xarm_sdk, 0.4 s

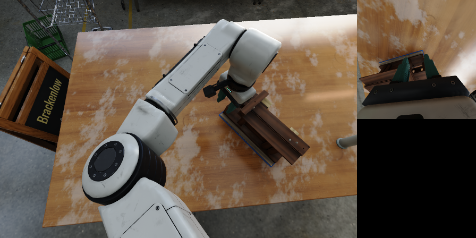R 787 152 217, 0 0 -100, 60 80 0, 39. Base. Head 20 68. Camera 496 215 707, 35 13 -93, 34 -94 0
arm.set_servo_cartesian([786.6, 152.4, 217.0, 180.0, 0.1, 143.1])
arm.set_gripper_position(355)
base.move(0.0, 0.0, 0.0)
head.move(20.0, 68.1)

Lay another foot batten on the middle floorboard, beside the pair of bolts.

arm.set_servo_cartesian([737.9, 226.8, 170.8, 180.0, 0.2, 138.4])
base.move(0.0, 0.1, 0.0)
